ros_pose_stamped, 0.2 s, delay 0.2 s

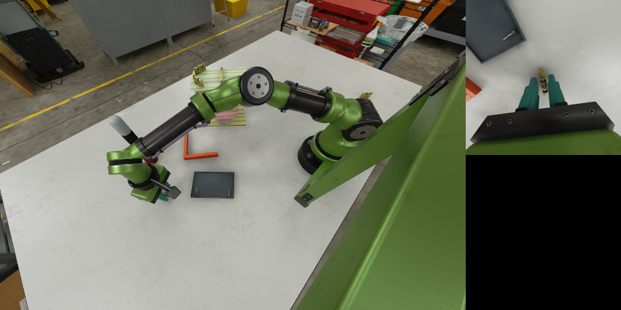R 294 501 787, 0 0 -100, -50 87 0, 22. Camera 28 452 1291, 36 -36 -86, -71 -71 0
pose: {position: {x: 0.2941, y: 0.5014, z: 0.7867}, orientation: {x: -0.258, y: 0.966, z: 0.001, w: 0.001}}
gripper: {position: 0.0224}

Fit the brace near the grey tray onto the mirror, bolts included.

pose: {position: {x: 0.2940, y: 0.5014, z: 0.7866}, orientation: {x: -0.258, y: 0.966, z: 0.001, w: 0.001}}
gripper: {position: 0.0127}
